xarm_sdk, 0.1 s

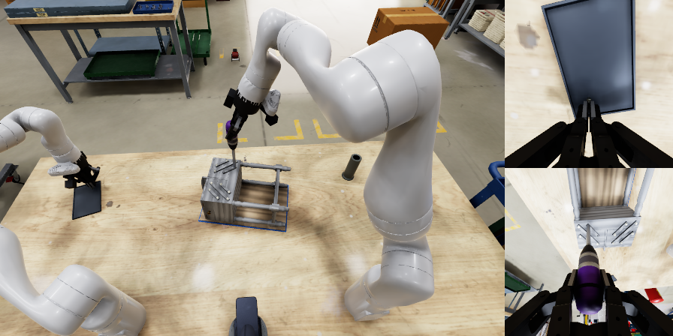R 482 14 313, 9 38 -92, -97 26 1, 33. L 535 579 29, 0 0 -100, -12 99 0, 2. Camera -84 -5 821, 63 -4 -77, -7 -100 0
right.set_servo_cartesian([482.4, 14.2, 312.9, 179.5, 23.2, -105.1])
right.set_gripper_position(326)
left.set_servo_cartesian([535.1, 578.9, 28.7, -180.0, 0.0, -173.3])
left.set_gripper_position(17)

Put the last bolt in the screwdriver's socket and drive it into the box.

right.set_servo_cartesian([481.4, 14.3, 316.4, 179.8, 23.0, -105.1])
right.set_gripper_position(217)
left.set_servo_cartesian([533.7, 574.4, 41.6, -179.3, -0.1, -172.0])
left.set_gripper_position(0)
